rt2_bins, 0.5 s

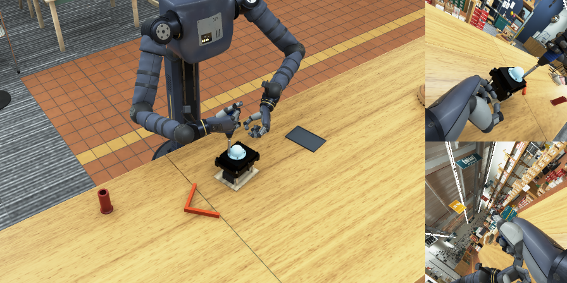R 528 -181 311, -32 94 10, 94 31 13, 0, tips 68 94 79, 22 37 75, 5 29 65, -11 28 64, -28 40 74. L 484 -94 105, -21 -89 -41, -97 14 18, 3, tips 18 -34 106, 18 -61 108, 6 -43 74, -10 -40 66, -22 -39 59. Base. Camera 1607 -1094 1415, -60 44 -67, 60 80 -1

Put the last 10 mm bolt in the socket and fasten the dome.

0 128 129 121 128 128 128 255 128 128 128 128 128 128 128 128 128 128 128 128 128 128 128 128 128 128 128 128 128 247 128 128 128 128 128 128 128 128 128 128 128 128 128 128 128 128 128 128
